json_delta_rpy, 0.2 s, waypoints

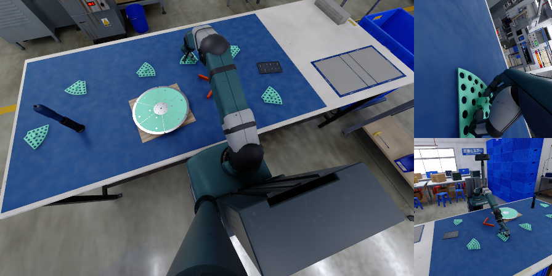R 823 -11 4, 13 -31 -94, 92 40 0, 19, tips 17 24 107, 17 70 108, 6 44 74. Base. Camera -7 155 676, 34 -12 -93, -33 -95 0

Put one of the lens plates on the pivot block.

{"arm": {"position": {"x": 0.0, "y": -0.1, "z": 0.4}, "grip": 0.12, "thumb": {"thumb_x": 1.0, "thumb_y": 5.0, "thumb_z": 0.0}, "index": {"index_x": 1.0, "index_y": -5.0, "index_z": 0.5}, "middle": {"middle_x": 0.0, "middle_y": 0.1, "middle_z": 0.2}}}
